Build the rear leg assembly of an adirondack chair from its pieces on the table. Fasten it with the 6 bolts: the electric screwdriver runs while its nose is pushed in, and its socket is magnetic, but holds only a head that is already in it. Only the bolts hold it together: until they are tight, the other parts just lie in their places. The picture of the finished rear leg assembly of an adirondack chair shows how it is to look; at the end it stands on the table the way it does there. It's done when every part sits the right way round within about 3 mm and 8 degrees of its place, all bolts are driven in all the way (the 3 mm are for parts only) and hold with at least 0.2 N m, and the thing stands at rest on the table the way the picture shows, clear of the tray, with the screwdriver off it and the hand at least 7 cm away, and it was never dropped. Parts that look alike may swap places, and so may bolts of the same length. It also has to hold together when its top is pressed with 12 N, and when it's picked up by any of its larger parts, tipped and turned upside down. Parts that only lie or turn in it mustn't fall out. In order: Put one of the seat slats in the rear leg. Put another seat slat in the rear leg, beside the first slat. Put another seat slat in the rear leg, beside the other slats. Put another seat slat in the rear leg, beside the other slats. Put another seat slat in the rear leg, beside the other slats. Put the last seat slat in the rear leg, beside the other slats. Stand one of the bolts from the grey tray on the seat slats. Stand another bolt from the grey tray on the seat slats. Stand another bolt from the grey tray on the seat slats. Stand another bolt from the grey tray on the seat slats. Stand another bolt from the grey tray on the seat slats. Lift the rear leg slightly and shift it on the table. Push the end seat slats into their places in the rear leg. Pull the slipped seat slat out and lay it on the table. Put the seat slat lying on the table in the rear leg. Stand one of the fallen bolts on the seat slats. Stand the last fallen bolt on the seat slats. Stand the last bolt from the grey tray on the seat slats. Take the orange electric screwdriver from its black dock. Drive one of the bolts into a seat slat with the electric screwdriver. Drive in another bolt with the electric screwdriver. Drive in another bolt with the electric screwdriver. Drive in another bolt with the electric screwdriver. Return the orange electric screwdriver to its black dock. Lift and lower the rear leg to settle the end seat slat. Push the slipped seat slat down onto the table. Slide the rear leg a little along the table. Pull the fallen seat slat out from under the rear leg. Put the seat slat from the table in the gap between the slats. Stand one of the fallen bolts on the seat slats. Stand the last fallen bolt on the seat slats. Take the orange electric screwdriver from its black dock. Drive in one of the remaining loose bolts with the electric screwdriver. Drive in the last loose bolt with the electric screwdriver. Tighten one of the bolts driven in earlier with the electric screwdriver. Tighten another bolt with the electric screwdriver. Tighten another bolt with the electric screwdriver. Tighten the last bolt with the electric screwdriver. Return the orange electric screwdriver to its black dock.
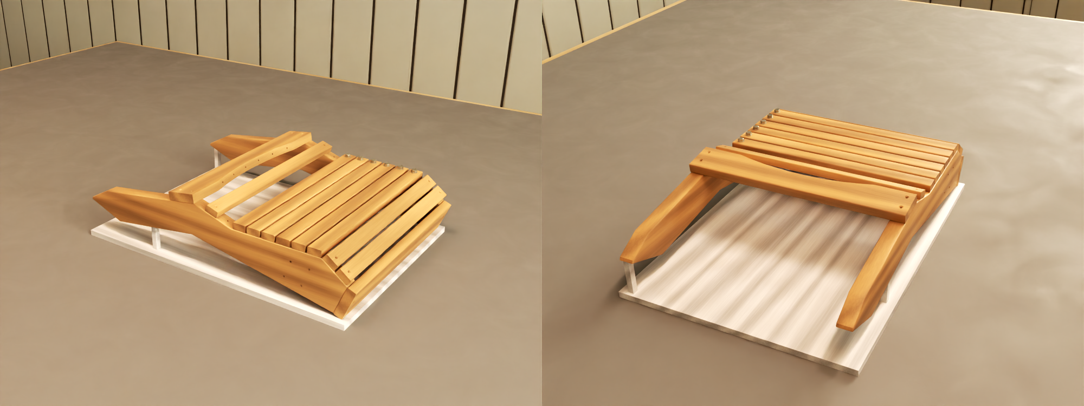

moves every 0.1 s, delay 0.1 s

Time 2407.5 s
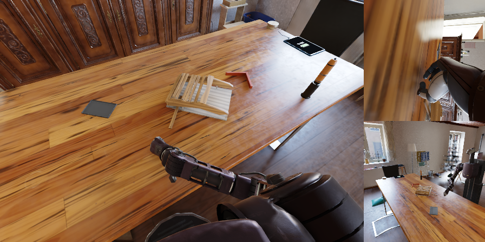C554 R482654330515572567403497525003t514528591i515551591m506537562r492534555l482532550e559622274 E476553

hold
hold
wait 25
Rt500497500i500502500
R499498500t500494500i499506500
